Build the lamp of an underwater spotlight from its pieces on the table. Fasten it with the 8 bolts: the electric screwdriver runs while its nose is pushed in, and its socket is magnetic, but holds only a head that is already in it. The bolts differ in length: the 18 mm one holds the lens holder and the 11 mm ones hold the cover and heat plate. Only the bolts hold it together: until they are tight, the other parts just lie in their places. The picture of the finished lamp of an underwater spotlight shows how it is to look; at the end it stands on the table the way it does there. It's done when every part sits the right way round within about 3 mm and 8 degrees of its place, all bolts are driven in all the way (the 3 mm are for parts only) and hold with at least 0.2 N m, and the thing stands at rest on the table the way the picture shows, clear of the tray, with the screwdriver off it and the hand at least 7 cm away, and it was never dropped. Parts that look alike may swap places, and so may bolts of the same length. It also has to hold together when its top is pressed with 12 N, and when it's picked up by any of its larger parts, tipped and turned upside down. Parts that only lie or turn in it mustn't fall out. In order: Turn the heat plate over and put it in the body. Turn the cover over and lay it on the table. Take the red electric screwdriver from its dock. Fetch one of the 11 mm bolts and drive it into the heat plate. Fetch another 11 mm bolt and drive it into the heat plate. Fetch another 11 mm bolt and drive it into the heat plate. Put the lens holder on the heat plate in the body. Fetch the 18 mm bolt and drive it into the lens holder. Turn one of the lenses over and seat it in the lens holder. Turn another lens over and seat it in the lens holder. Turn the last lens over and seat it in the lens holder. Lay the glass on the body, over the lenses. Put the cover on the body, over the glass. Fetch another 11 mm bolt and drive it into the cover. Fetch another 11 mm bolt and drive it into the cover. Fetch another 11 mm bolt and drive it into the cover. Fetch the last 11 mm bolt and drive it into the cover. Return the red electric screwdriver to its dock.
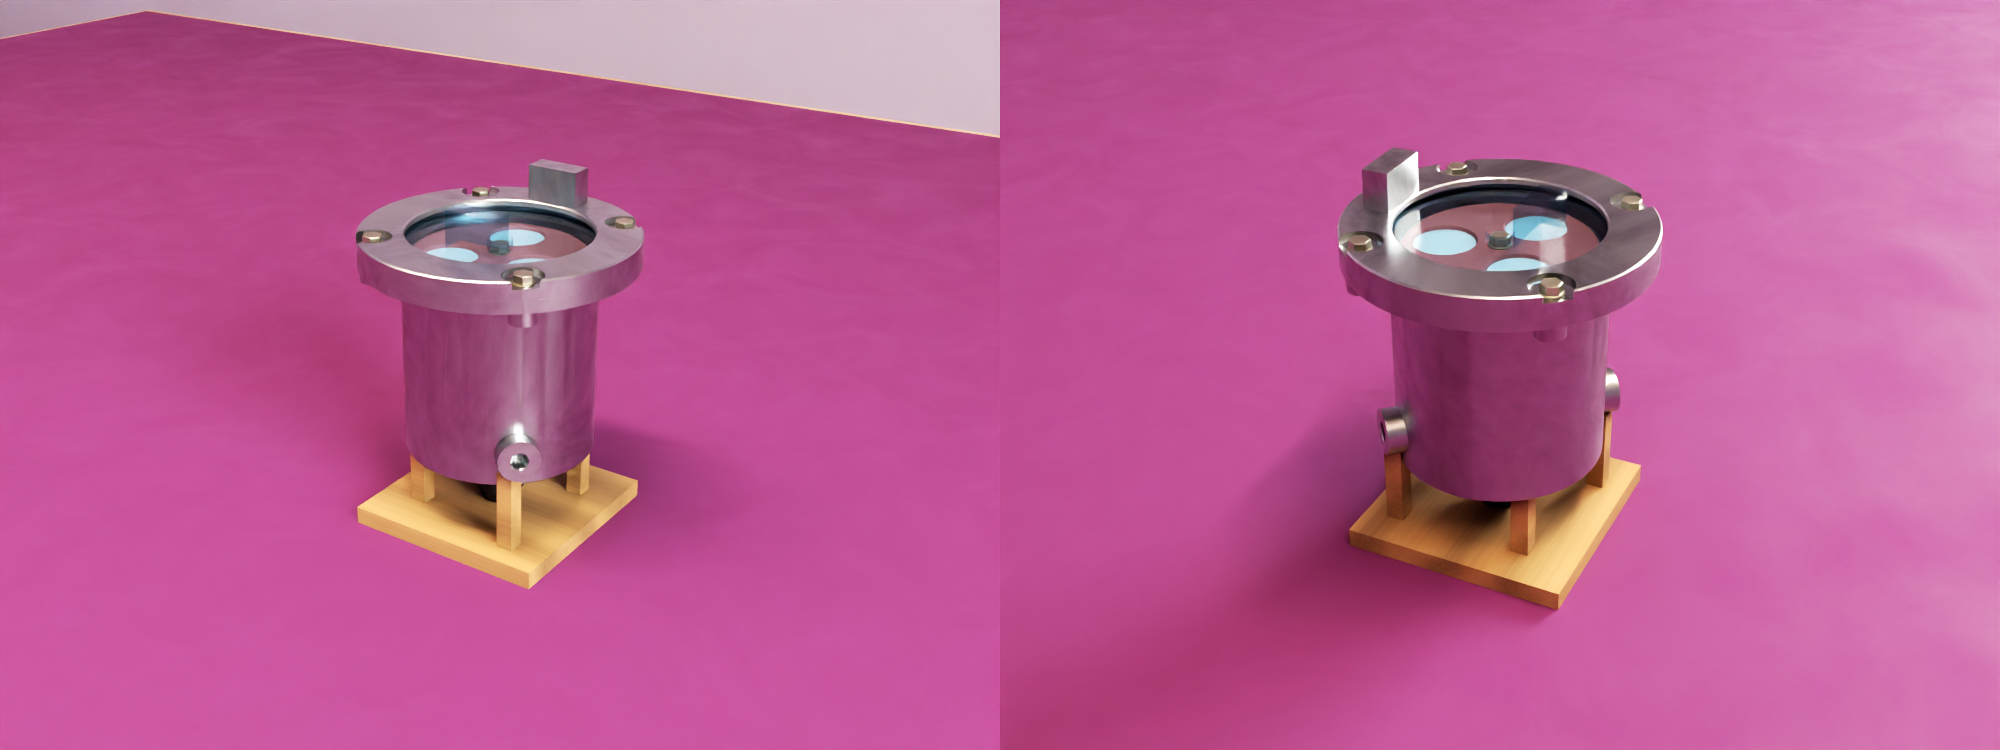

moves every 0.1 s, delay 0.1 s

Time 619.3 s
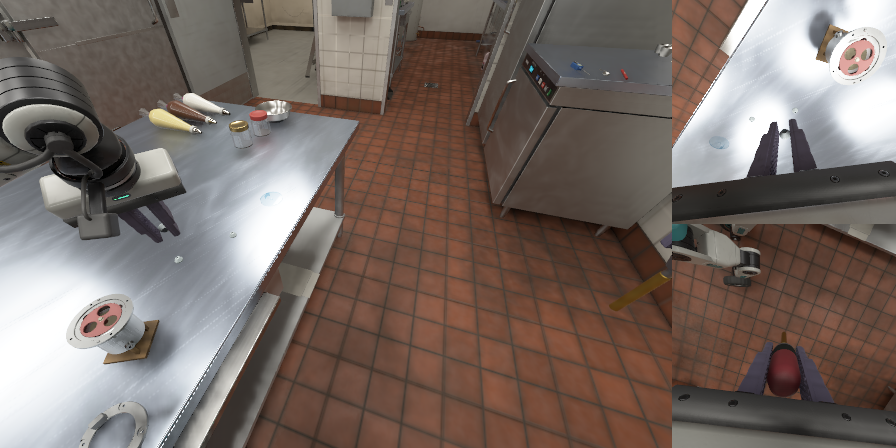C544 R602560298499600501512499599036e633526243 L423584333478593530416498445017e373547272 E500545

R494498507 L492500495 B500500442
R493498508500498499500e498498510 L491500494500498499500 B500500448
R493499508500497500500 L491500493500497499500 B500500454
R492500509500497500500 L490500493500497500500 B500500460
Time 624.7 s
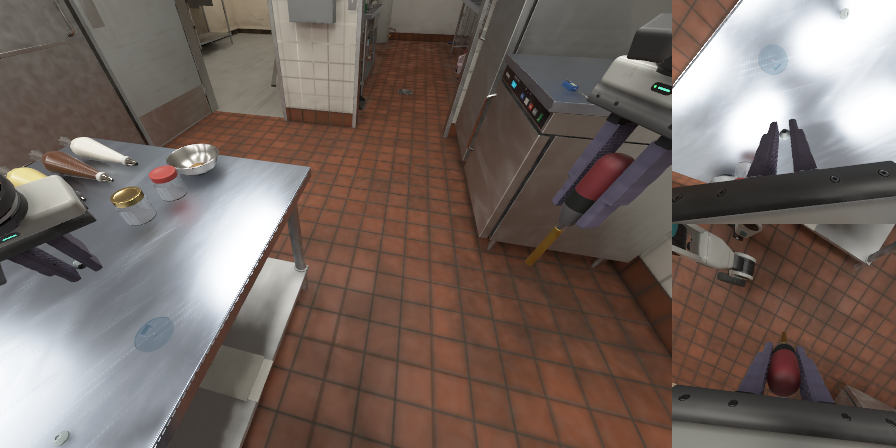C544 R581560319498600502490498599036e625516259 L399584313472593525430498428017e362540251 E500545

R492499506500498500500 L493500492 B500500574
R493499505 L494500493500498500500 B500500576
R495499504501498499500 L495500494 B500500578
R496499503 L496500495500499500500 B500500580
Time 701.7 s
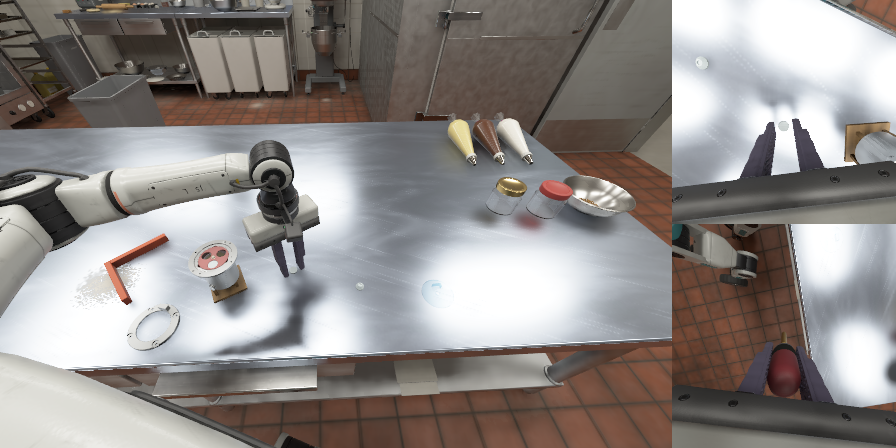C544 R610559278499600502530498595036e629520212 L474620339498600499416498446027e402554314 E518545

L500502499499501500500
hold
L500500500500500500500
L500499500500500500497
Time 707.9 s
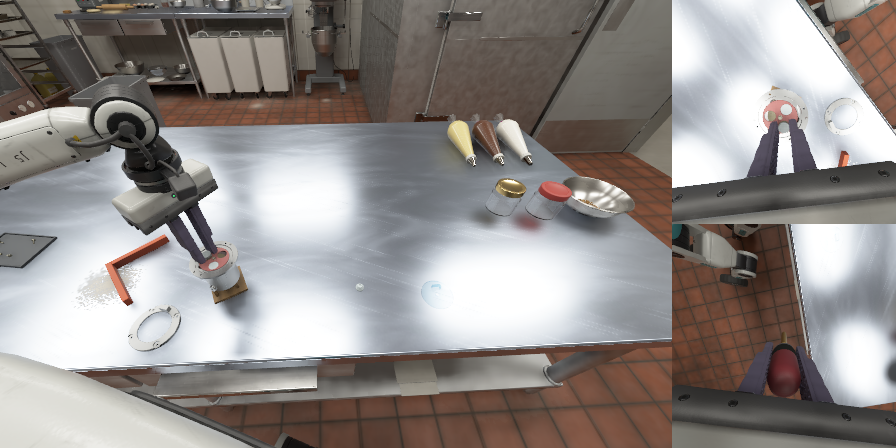C544 R610560278499600502530498595036e629520212 L435599333500600497449497414017e373540290 E518545

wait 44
L499501501
L499502501
hold
hold
hold
hold
hold
hold
hold
hold
hold
hold
hold
hold
hold
hold
hold
hold
hold
hold
hold
hold
hold
hold
L500500499
hold
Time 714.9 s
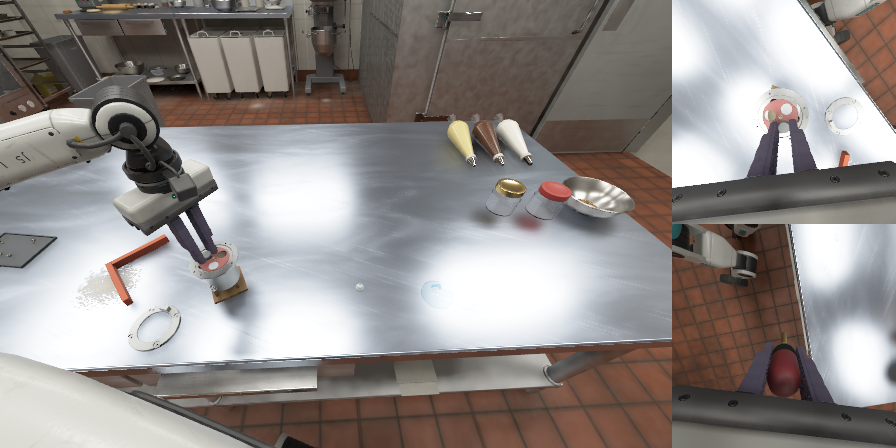C544 R610560278499600502530498595036e629520212 L435600333500600497449497414017e373540290 E518545

L500500499
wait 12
L500500500500500500505
hold
hold
hold
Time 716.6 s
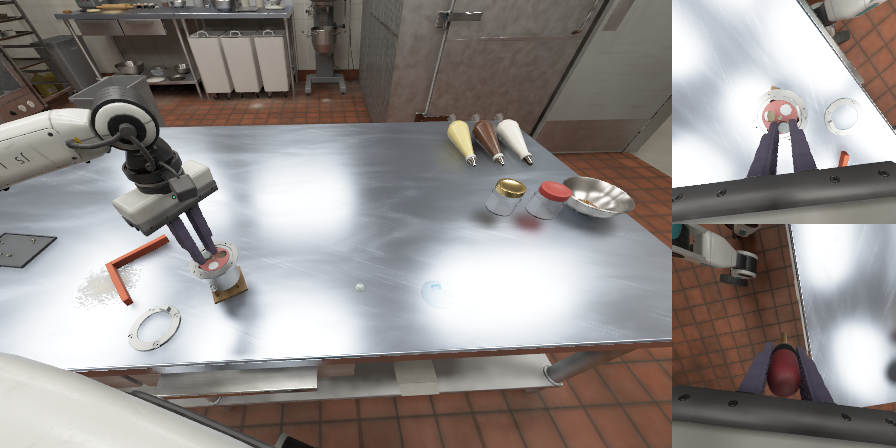C544 R610560278499600502530498595036e629520212 L435600333500600497449497414017e373540290 E518545

hold
hold
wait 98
L500495499
L501489499500500500505
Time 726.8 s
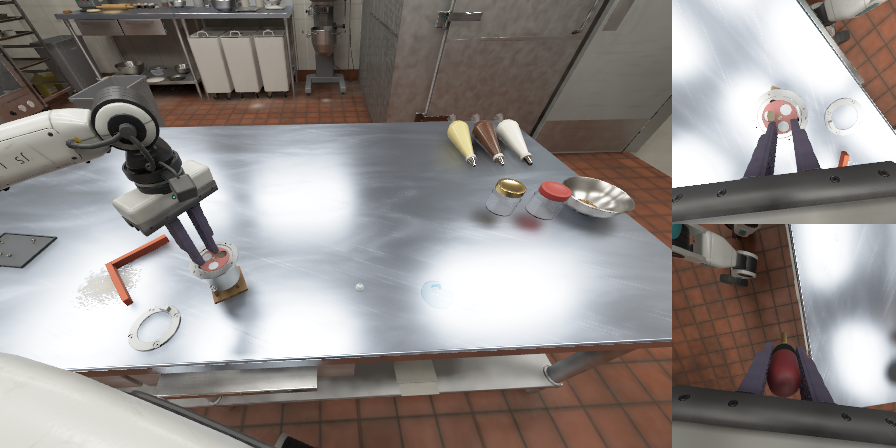C544 R610560278499600502530498595036e629520212 L435599333500600497449497414022e373540290 E518545

L509486500497501497500
L522487500493502493500
L535491497490502488500
L546495495487503484500
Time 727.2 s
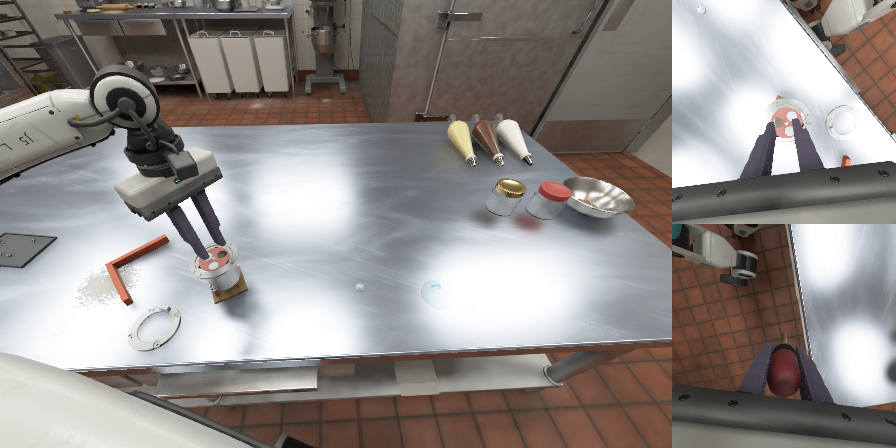C544 R610560278499600502530498595036e629520212 L442594332507599490447495415027e375540293 E518545

L552496495485504482500
L554497496485504482500e521509522
L553498496486503481500
L552497497487503481500
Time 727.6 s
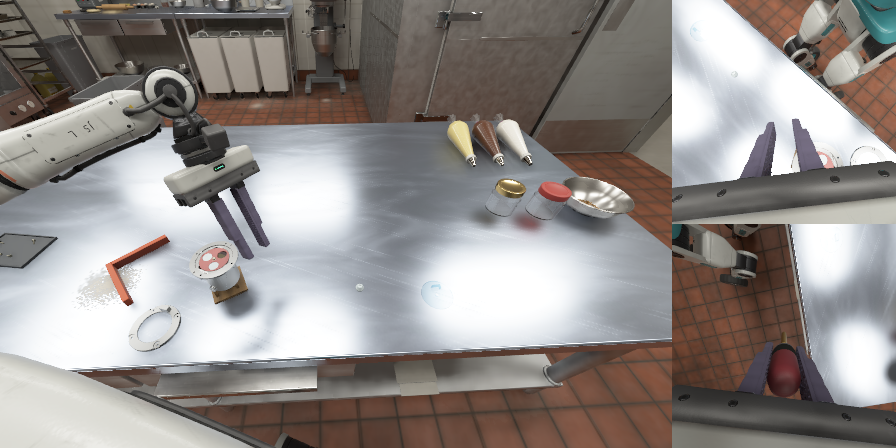C544 R610560278499600502530498595036e629521212 L465593330531589467440492420027e384545302 E518545

L551500498487503481500
L550503499487503481500
L548508499488502482500
L547514499490501484500
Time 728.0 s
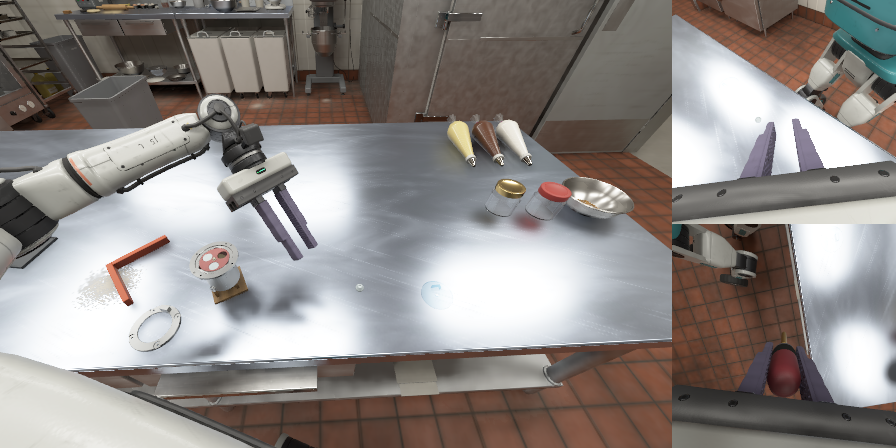C544 R610560278499600502530498595036e629521212 L487593329552568448434493425027e395553310 E518545

L542522498491501486500
L536527497492501487500
L531530498494500489500
L527531499496500492500
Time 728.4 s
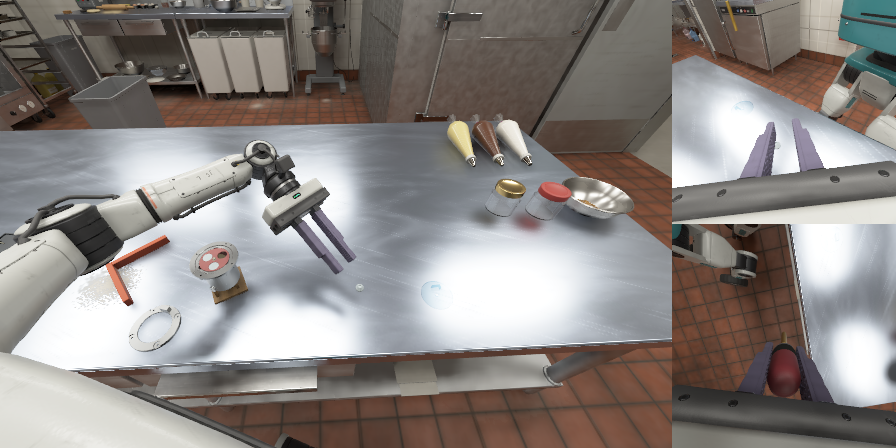C544 R610560278499600502530498595036e629521212 L505603328563548439431497427027e408565313 E518545

L521529500497500495500
L513525500498500497500
L505520500499500498500
L501515501e503503501
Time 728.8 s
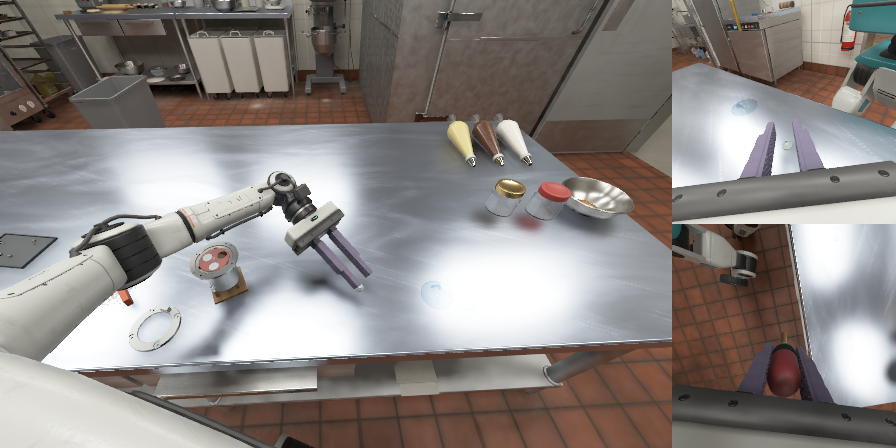C544 R610560278499600502530498595036e629521212 L513615327566540436431498428027e418574313 E518545

L500508501
hold
hold
hold
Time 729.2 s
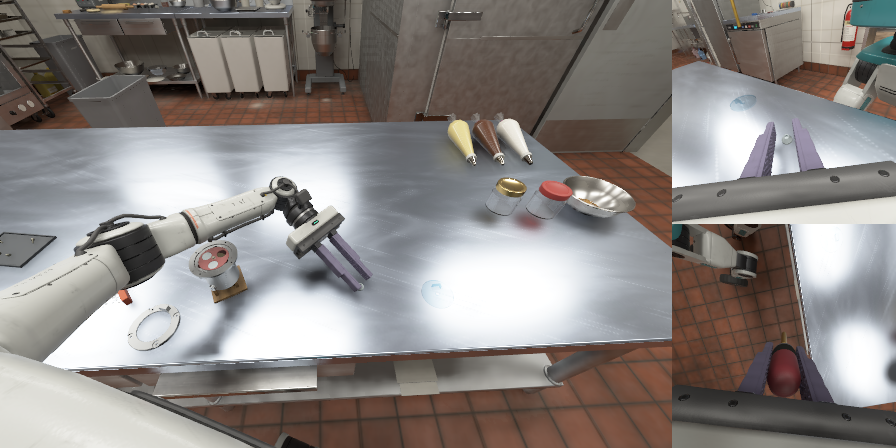C544 R610559278499600502530498595036e629520212 L513617328566540436431499428027e419574313 E518545

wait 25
L500502500
L499506499
L499508499
L500507500
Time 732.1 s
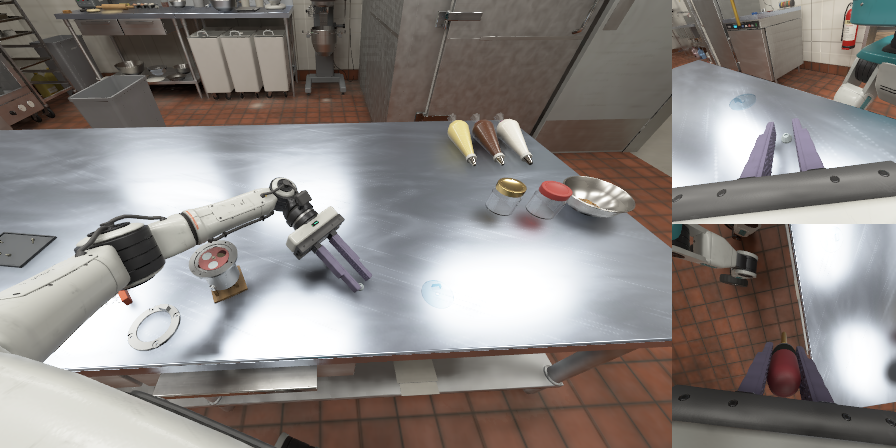C544 R610559278499600502530498595036e629520212 L513618328566540436431499428027e419574313 E518545

L500504500
hold
hold
L500502500500500500497
hold
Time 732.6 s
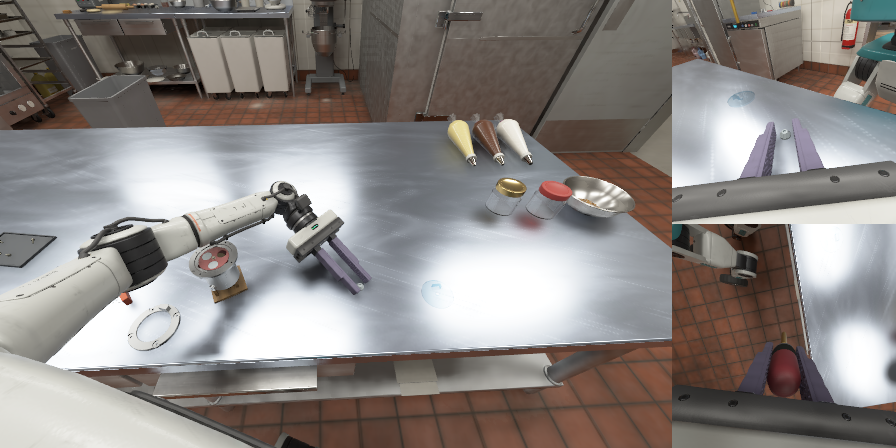C544 R610559278499600502530498595036e629520212 L513620328566540436431499428027e420575313 E518545

hold
L500502500500500500497
hold
L501502501501499501497
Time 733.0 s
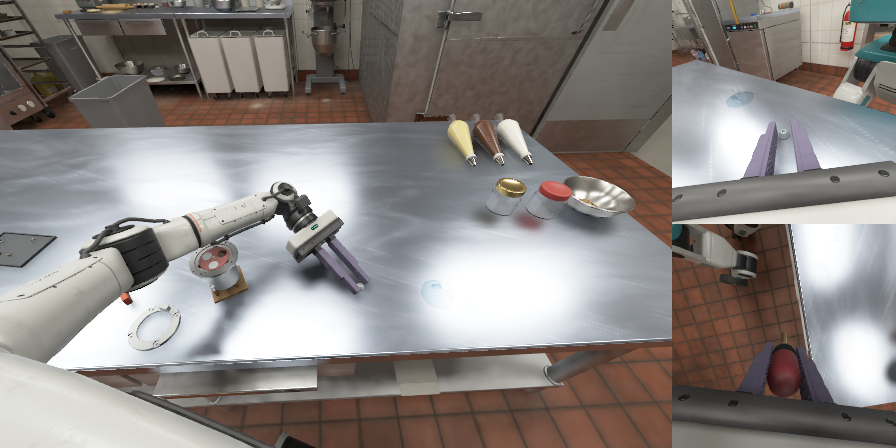C544 R610559278499600502530498595036e629520212 L513620327566539435430498428022e421575313 E518545

hold
L501501501501500500497
hold
hold
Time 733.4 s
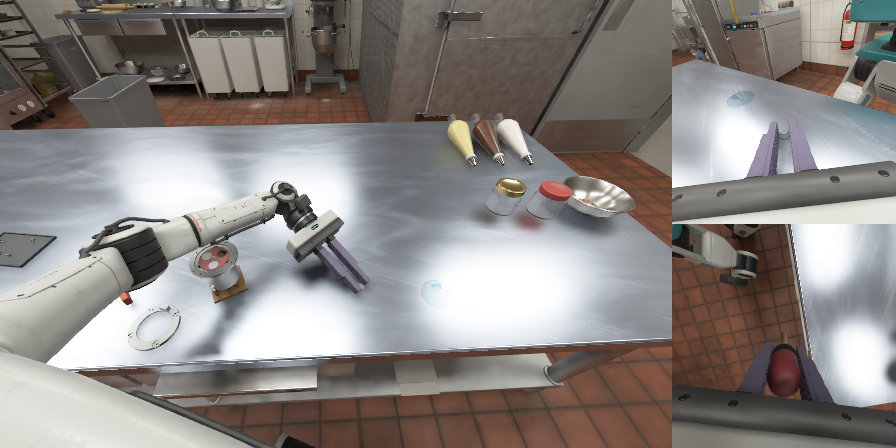C544 R610559278499600502530498595036e629520212 L513620327565539435430499428017e421575313 E518545

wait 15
L501497500
L500490500501499501500
L496484501504499504500
L489484501510500509500
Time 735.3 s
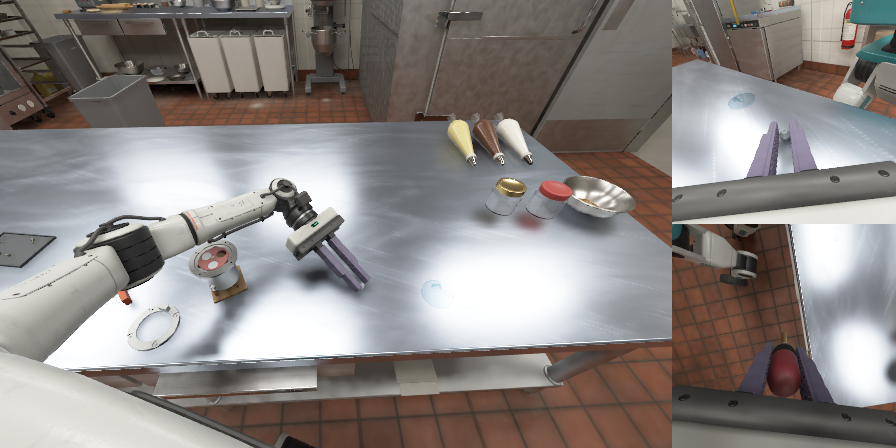C544 R610559278499600502530498595036e629520212 L513617327565541437431498428017e419574313 E518545

L483489501515501514500
L478495501518501518500
L475499501520501520500
L473502503521501521500
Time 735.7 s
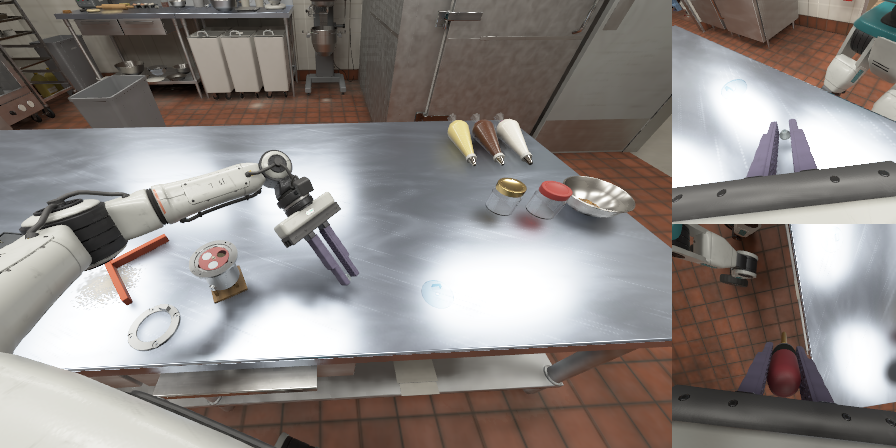C544 R610559278499600502530498595036e629520212 L505614328552569450430500428017e409564314 E518545

L473503503521501521500
L473503503520502521497
L472503503520502521496
L472503503520502521508
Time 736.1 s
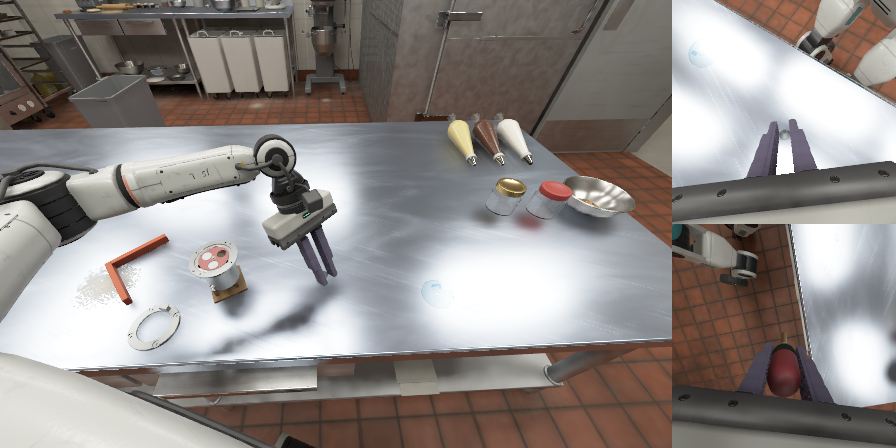C544 R610559278499600502530498595036e629520212 L493615330525594476429501430017e404554316 E518545

L471504503520502522500
L470506503520501522500
L472508504518501520500
L475510503514501516500
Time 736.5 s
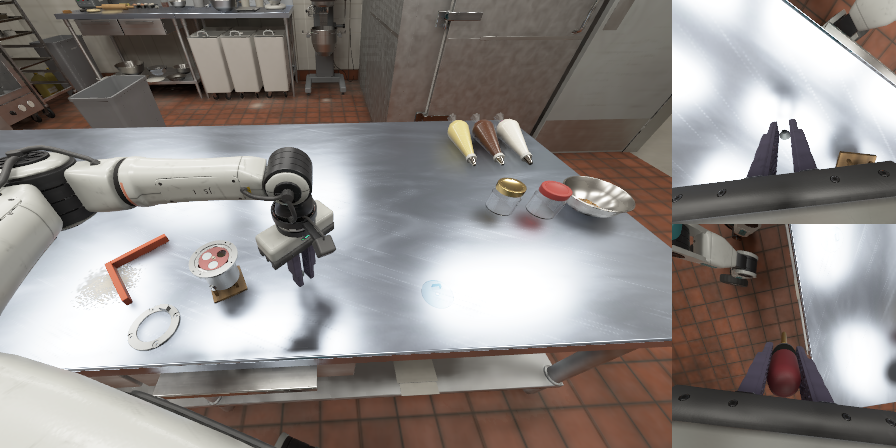C544 R610559278499600502530498595036e629520212 L480617331493600507428500431017e407549318 E518545

L483510501509501511500
L493509500
L498507500501500501500
L500505500
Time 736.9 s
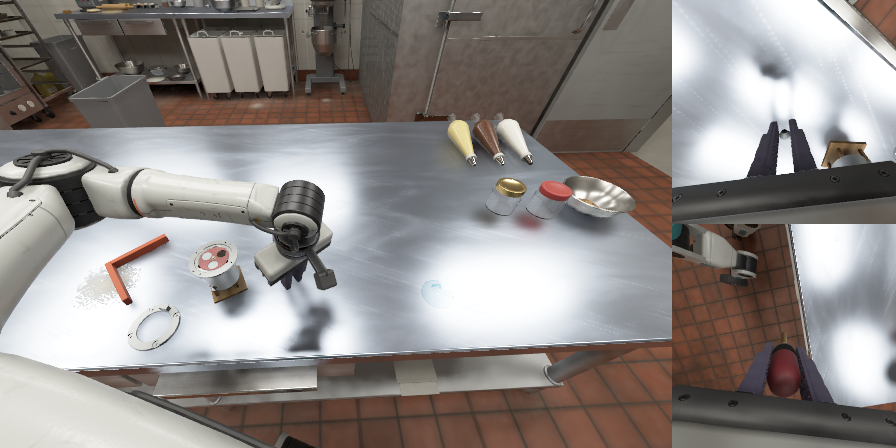C544 R610559278499600502530498595036e629520212 L474621332480596518427498432017e411549319 E518545

L500503500
hold
hold
hold
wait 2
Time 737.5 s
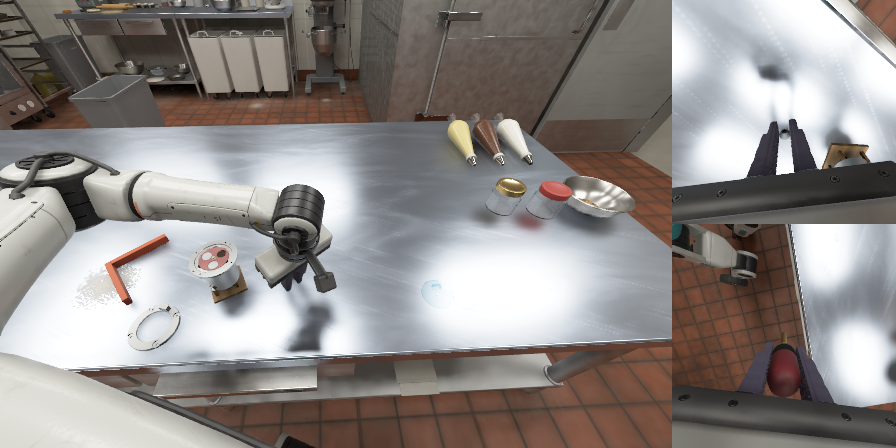C544 R610559278499600502530498595036e629520212 L474622332480596518427498432017e411550319 E518545

hold
hold
L500500500500500500515
L500500500500500500507
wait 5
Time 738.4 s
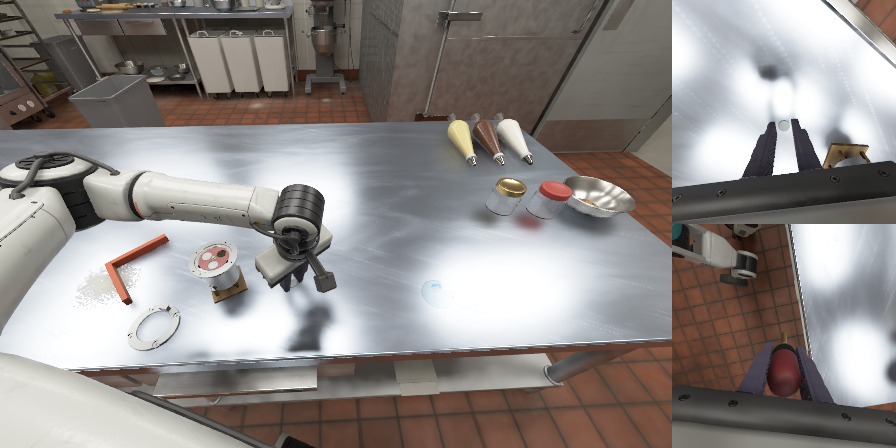C544 R610559278499600502530498595036e629520212 L474622332480596518427498432024e411550319 E518545

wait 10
L500498500
L500495500
L500493500
L500492500
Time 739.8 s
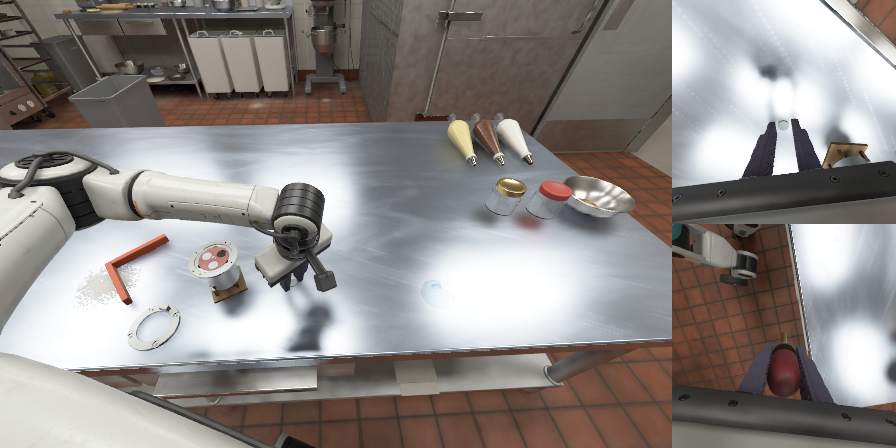C544 R610559278499600502530498595036e629520212 L474621332480596518427498432024e411550319 E518545

L500494500
hold
hold
L500500500
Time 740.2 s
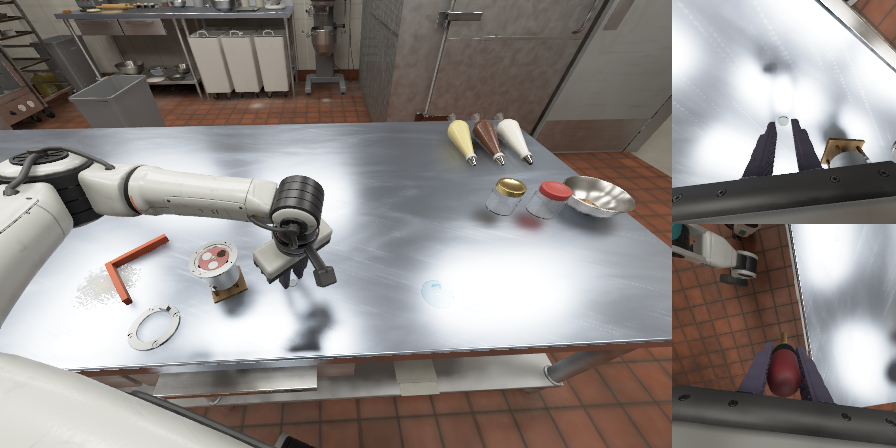C544 R610559278499600502530498595036e629520212 L474619332480596518427498432024e411549319 E518545

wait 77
L500499500
L500493500
L500486500500499500503
L500485500498497498500
L501488500497494495500
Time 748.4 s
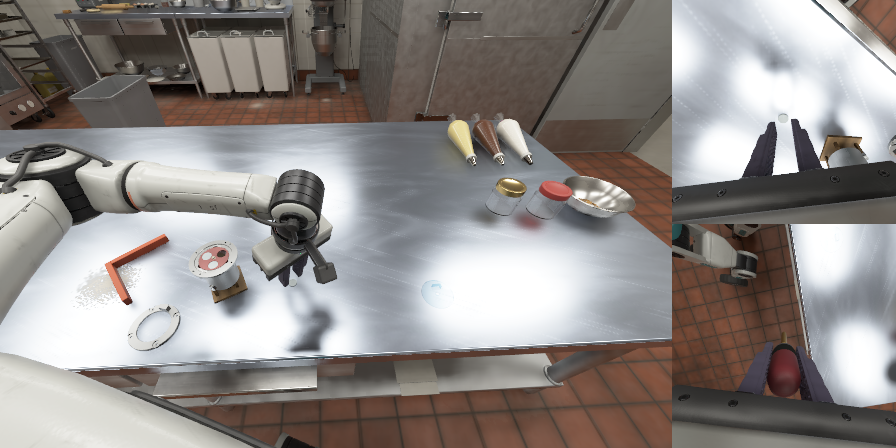C544 R610559278499600502530498595036e629520212 L474616332480596518427498431024e411547320 E518545

L501494499495488491500
L502498498492483489500
L502501498491483489500
L502502499492485491500
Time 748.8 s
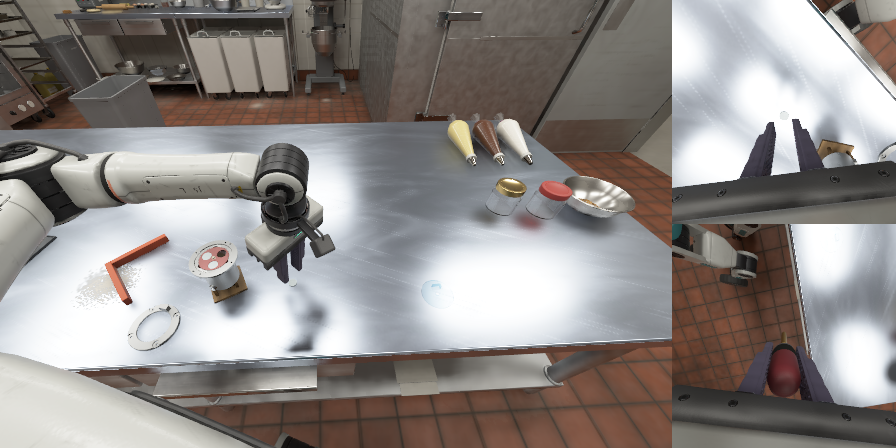C544 R610559278499600502530498595036e629520212 L475612332490599508440500420027e405547318 E518545

L500507499495490494500
L500512499497495496500
L500513500
L499511500
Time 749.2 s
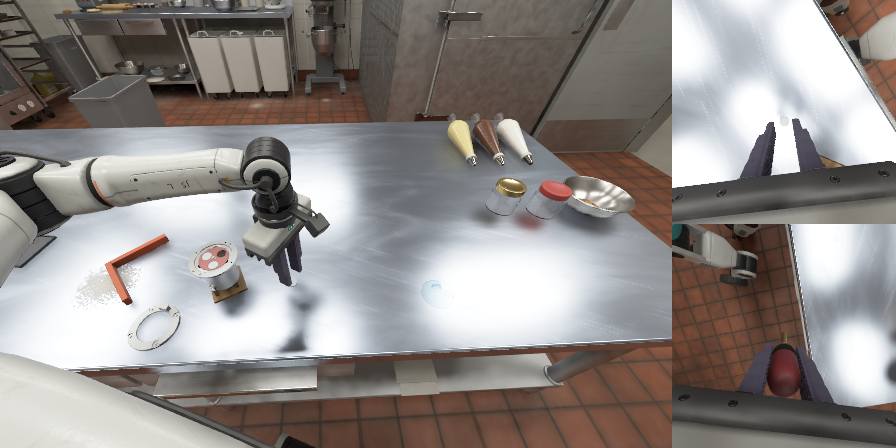C544 R610559278499600502530498595036e629520212 L475615331500600498454498411027e401549315 E518545

L500506500
L500502500
hold
hold
hold
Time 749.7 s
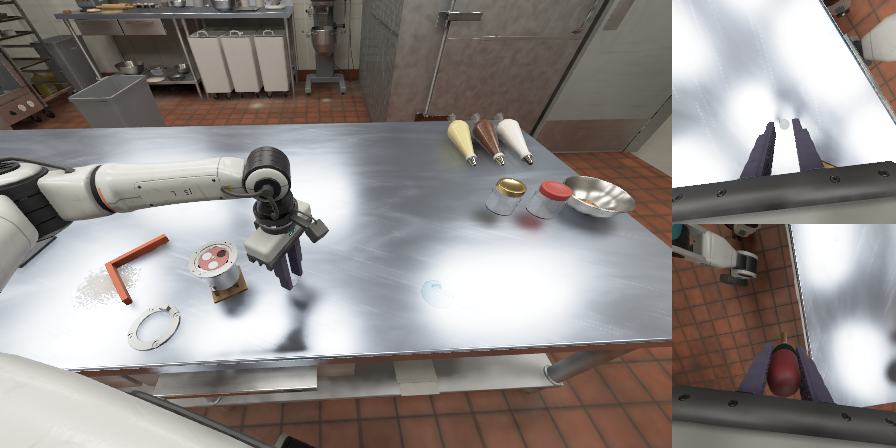C544 R610559278499600502530498595036e629520212 L475619331500600498454498411027e400550314 E518545

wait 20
L500503500
L500506499500499500500
L500507499
L500506500
L499504500
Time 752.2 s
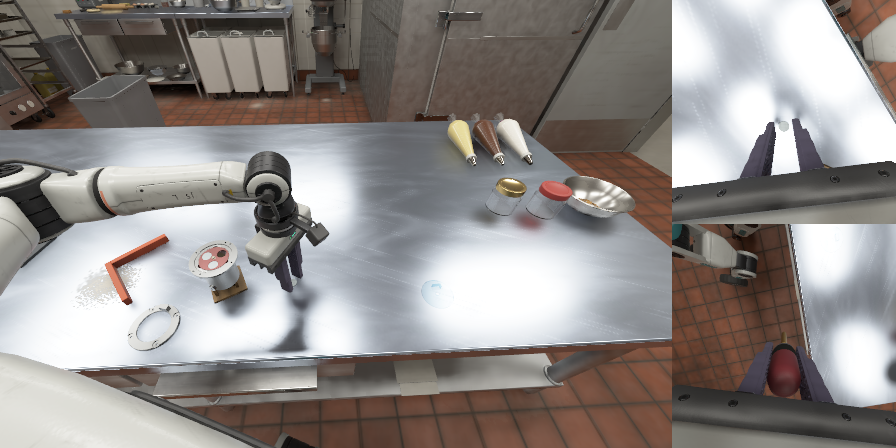C544 R610559278499600502530498595036e629520212 L475621331500600498455498411027e400551314 E518545

hold
L500500500
L500500500500500500497
L500500500500500500496
L500500500500500500508
hold
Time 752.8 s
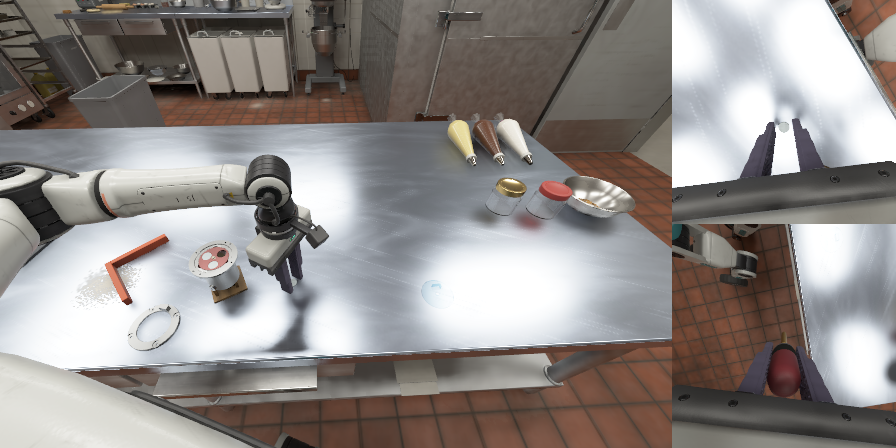C544 R610559278499600502530498595036e629520212 L475622331500600498455498411027e400551314 E518545

L500500500500500500497
hold
hold
hold
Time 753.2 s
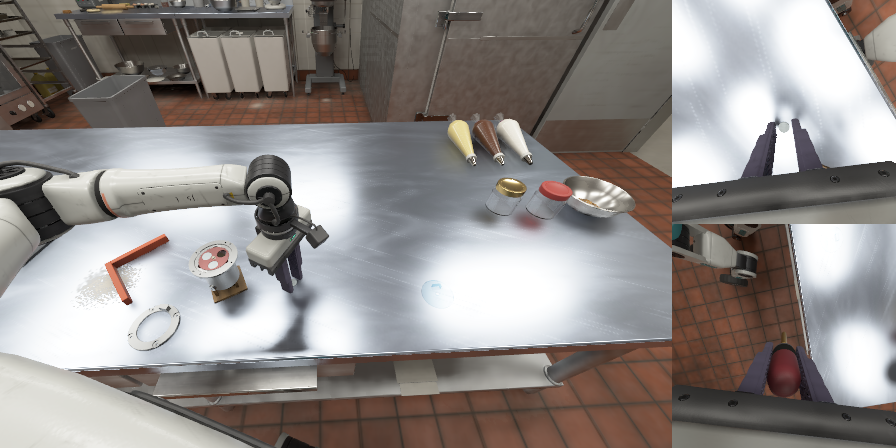C544 R610559278499600502530498595036e629520212 L475622331500600498455498411025e400551314 E518545

hold
hold
L500500500500500500508
L500500500500500500497
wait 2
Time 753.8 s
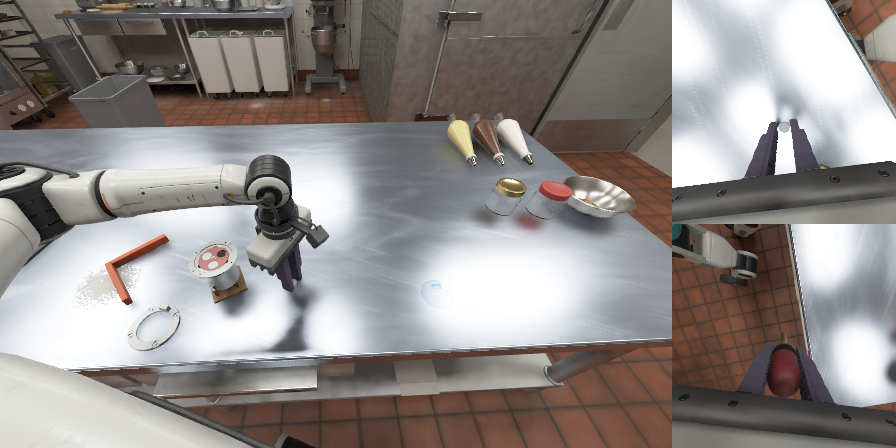C544 R610559278499600502530498595036e629520212 L475622331500600498455498411020e400551314 E518545

L500500499500500500496
hold
L500500500500500500497
hold
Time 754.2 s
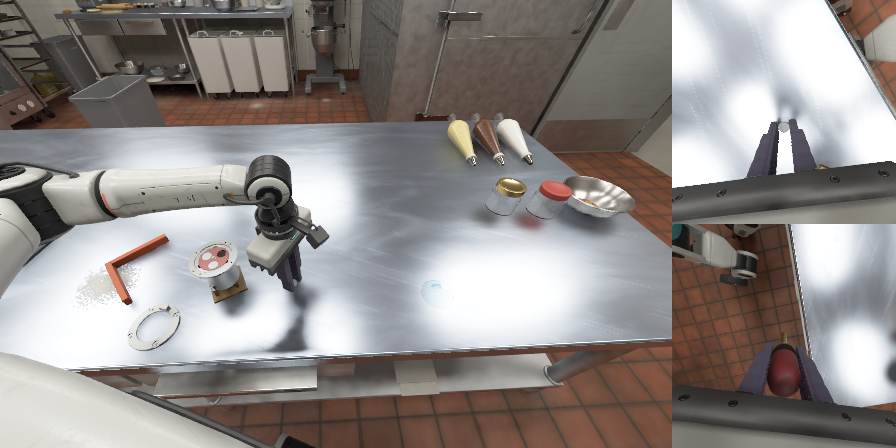C544 R610559278499600502530498595036e629520212 L475622331500600498455498411017e400551314 E518545

L500500500500500500496
L500500500500500500508
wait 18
L500497500
L499490500
L498481500500499500500
L495470501500496500500e497485501
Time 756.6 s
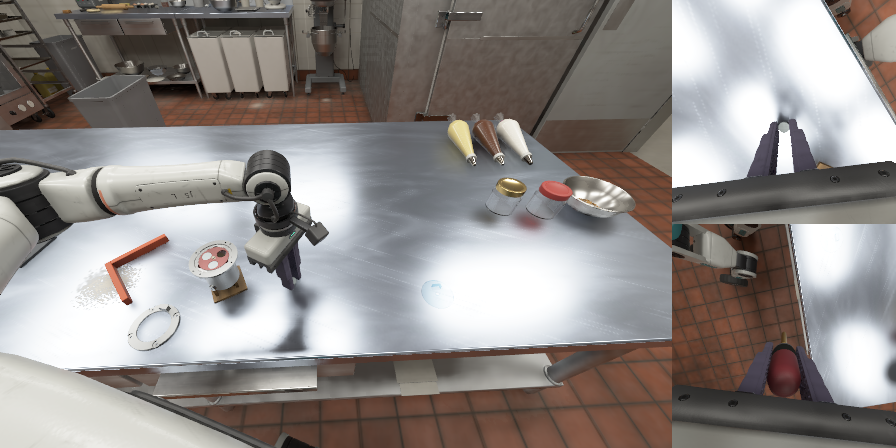C544 R610559278499600502530498595036e629520212 L474619331500600498455498411017e400551314 E518545

L492462501500492500500
L488456501500489501500
L484454501499485501500
L478456501499480500500
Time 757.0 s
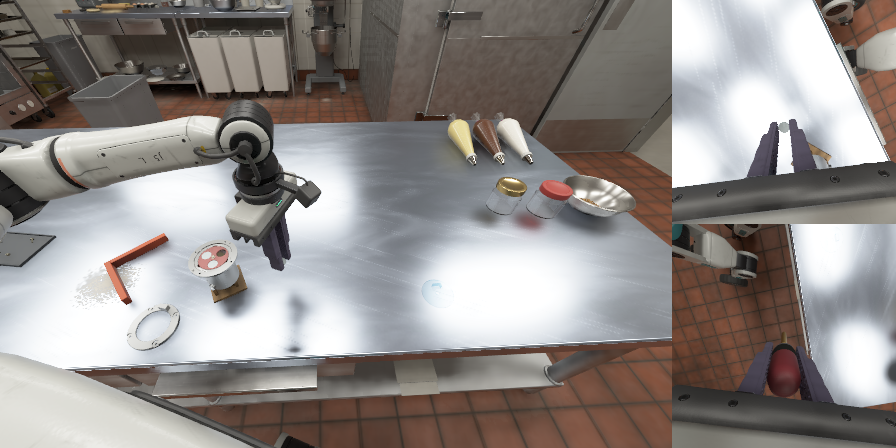C544 R610559278499600502530498595036e629520212 L470600332500600498468498405017e398543314 E518545

L473462501500476500500
L469475502500473501500
L467489503499470501500
L464501504500469500500
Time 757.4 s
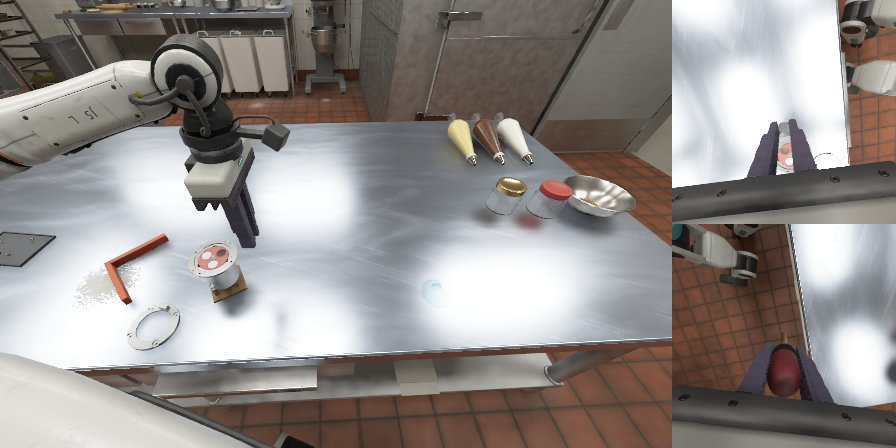C544 R610559278499600502530498595036e629520212 L457586333501600498506498400017e390537309 E518545

L464511504500471500500e474498474
L469520503500477500500
L477523503500484501500
L488519501500491501500
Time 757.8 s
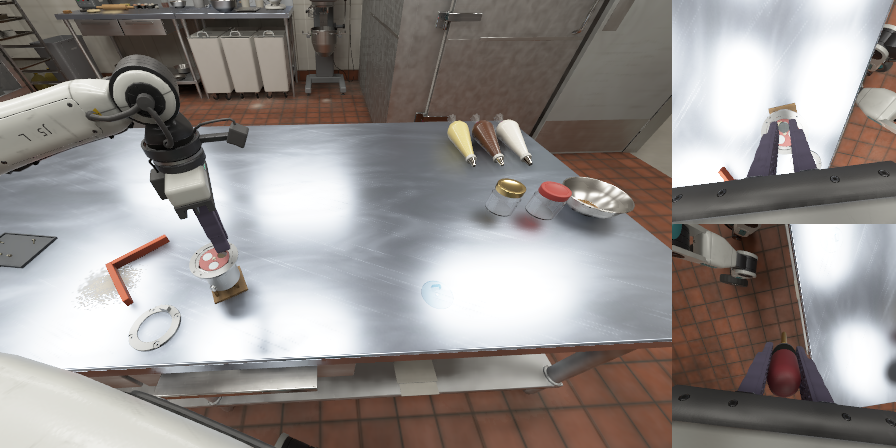C544 R610560278499600502530498595036e629520212 L443593334502600498545497411017e379538298 E518545

L496512501
L500508500
L500506500
hold
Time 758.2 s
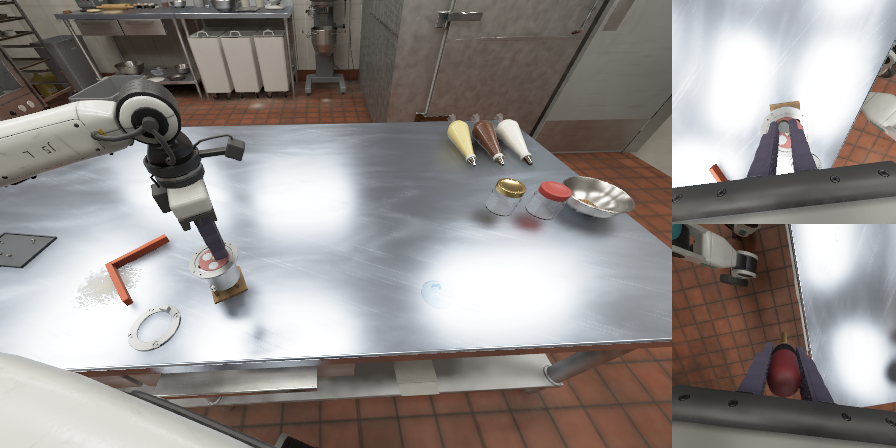C544 R610560278499600502530498595036e629520212 L441599334501600498549498413017e377539296 E518545

hold
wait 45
L500501500
L500502500
L500502500
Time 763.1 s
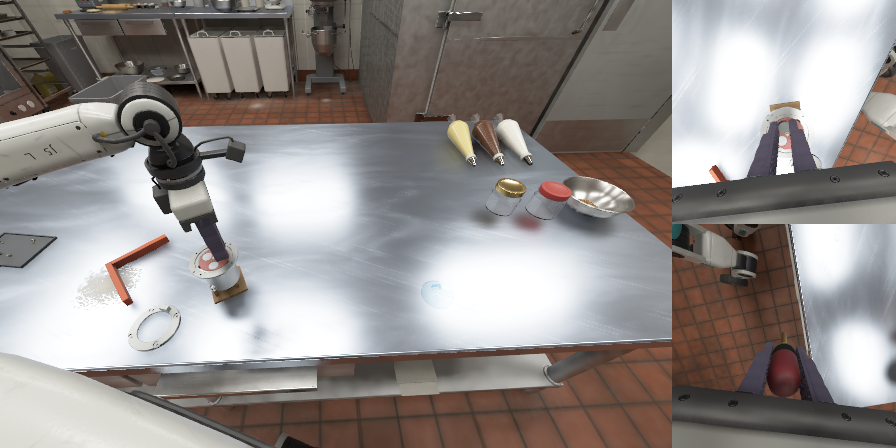C544 R610560278499600502530498595036e629520212 L441599334501600498549498413017e377539296 E518545

hold
hold
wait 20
L500500500500500499515
L500500500500500499506
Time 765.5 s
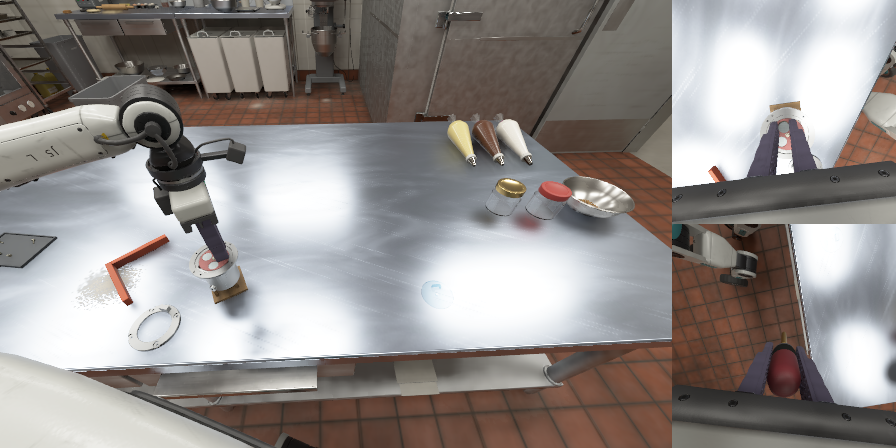C544 R610560278499600502530498595036e629520212 L441600334502600498549498413017e377539296 E518545

hold
hold
hold
hold
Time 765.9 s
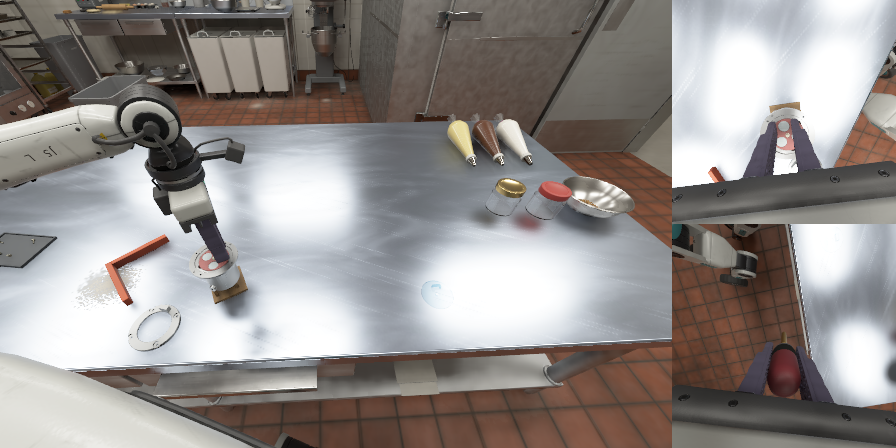C544 R610560278499600502530498595036e629520212 L441600335502600498549497413023e377539295 E518545

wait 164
L500498500
L500492500
L505487500501501500540
L516489499501503500540
L529494498500505501540
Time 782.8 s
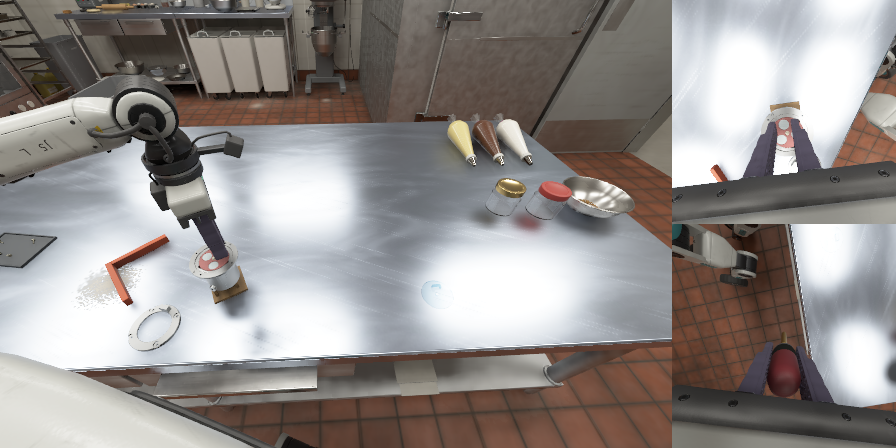C544 R610560278499600502530498595036e629520212 L442596335502600499548498413023e377539296 E518545

L540502497499507500540
L548508496500509500524
L551510496500510500500
L551509496500509500500e540503529
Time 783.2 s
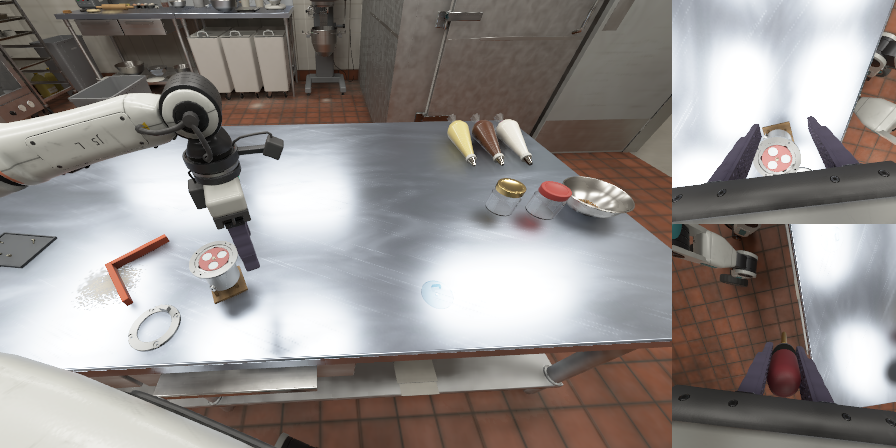C544 R610560278499600502530498595036e629520212 L459597333502600499539498408075e389540308 E518545

L551508496500509499500
L551505497500510499500
L551505496500510499500
L550505496501509499500
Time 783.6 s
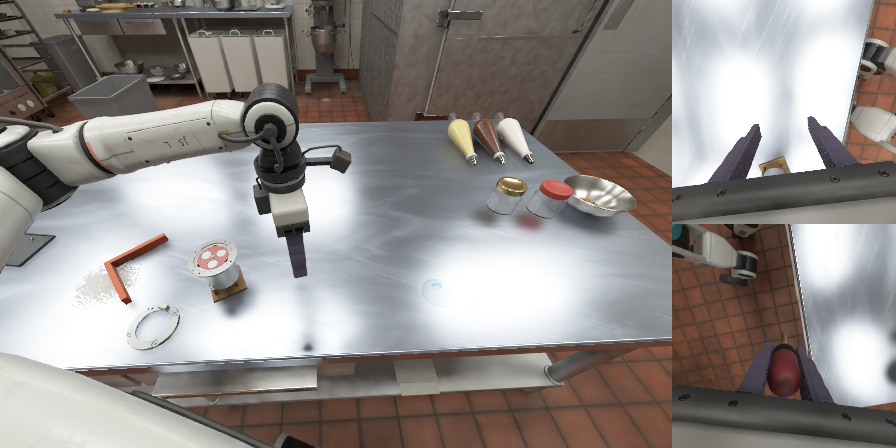C544 R610559278499600502530498595036e629520212 L482599331501600498525497403075e408541319 E518545

L550504496501509499500
L550503497500509499500
L550505496500509499500
L550507496501509499500
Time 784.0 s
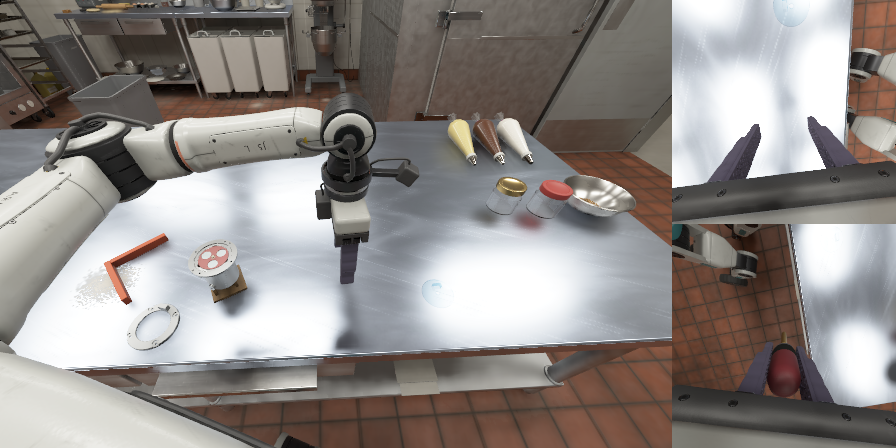C544 R610559278499600502530498595036e629520212 L504601330501600497511497401075e430542325 E518545

L550509496501509499500
L550511495501508499500
L549513495500508499500
L548515496500507499500
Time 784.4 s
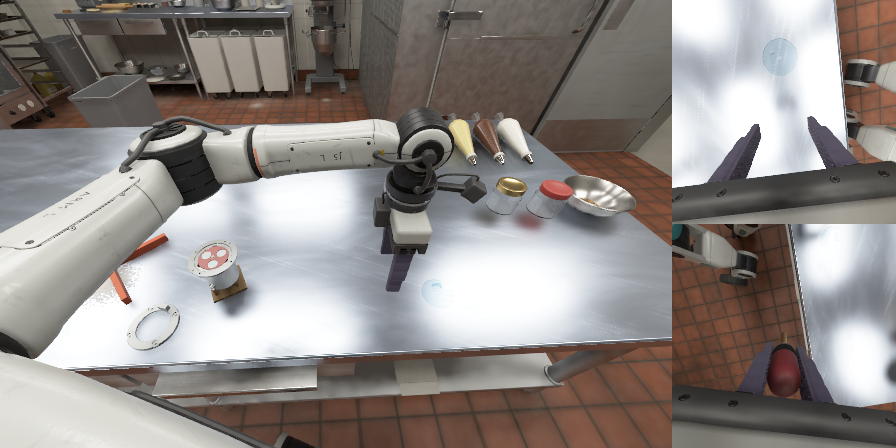C544 R610559278499600502530498595036e629520212 L527605327501600498497498400075e452543324 E518545

L545517497501506499500
L539518498501506499500
L531519499501505499500
L521519499
